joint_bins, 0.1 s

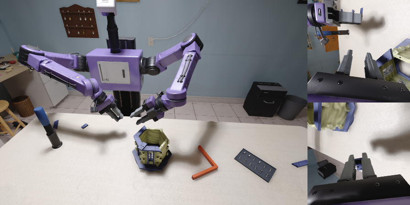R joints 117 22 65 110 111 42 49, 412 93 125, 0 57 -83, 20 -81 -55, 19. L joints 151 47 14 102 26 -70 2, 494 203 195, 1 -81 -59, 11 59 -80, 33. Torso joints 631. Base. Camera 993 315 620, -83 -6 -56, -7 100 1

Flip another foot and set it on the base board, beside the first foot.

122 136 134 130 136 119 133 0 128 141 127 135 136 126 128 89 128 128 128 128
